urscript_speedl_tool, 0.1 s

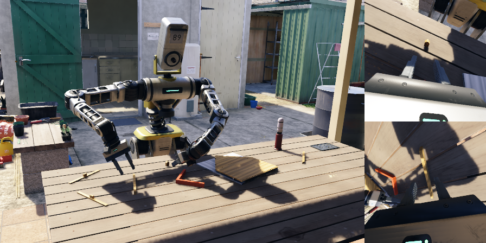R -226 585 1387, 45 89 1, -88 44 -14, 45. L -3 622 1570, -51 61 60, 77 1 64, 43. Base. Camera 666, 1 25 97, 100 -3 0

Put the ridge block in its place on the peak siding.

speedl(in_tool([0.000, 0.000, 0.000, 0.00, 0.00, 0.00]), a=5) # right
rq_move(152) # right
speedl(in_tool([0.059, 0.003, 0.121, 0.00, 0.00, 0.00]), a=5) # left
rq_move(166) # left
set_base([0.000, 0.000, 0.00])
